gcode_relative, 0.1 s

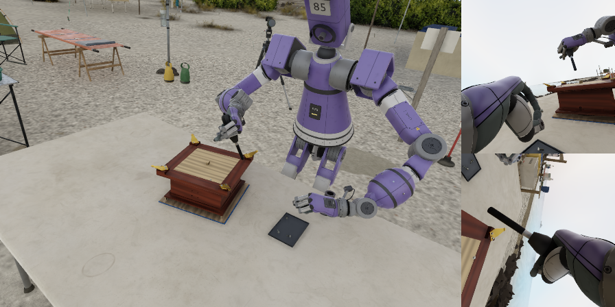R 551 -134 293, 86 -26 -43, 36 92 18, 0, tips 12 51 118, 20 32 117, 7 41 73, -10 38 70. L 460 156 107, 19 -76 -62, -68 36 -64, 0, tips 18 -40 106, 20 -52 108, 7 -44 69, -10 -41 61. Base. Camera 1273 448 763, -71 -51 -49, -61 79 7

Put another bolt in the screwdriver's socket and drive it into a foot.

T1 G91 G1 X4.9 Y18.7 Z-3.5 A1.0 B0.2 C1.5 S0.0
T2 G91 G1 X2.0 Y-0.6 Z3.7 A-4.0 B5.0 C3.5 S0.3
